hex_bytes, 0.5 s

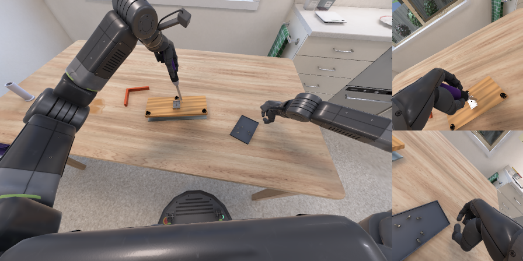R 323 502 383, -1 100 0, 6 0 100, 1, tips 17 36 106, 18 59 108, 7 44 74, -10 40 66, -21 39 60. L -85 305 462, 15 99 -6, -2 -6 -100, 22, tips 15 -27 124, 24 -61 125, 6 -65 125, -10 -43 56, -22 -41 51. Base. Head -3 53. Camera 559, 0 85 53, 100 0 0

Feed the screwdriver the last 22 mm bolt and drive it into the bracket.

7FA7FE802800800800FDE80080080080080080080080080080080080080080080082374784782B66C823EE3800800800800800800800800800800800800800800800800800800800800
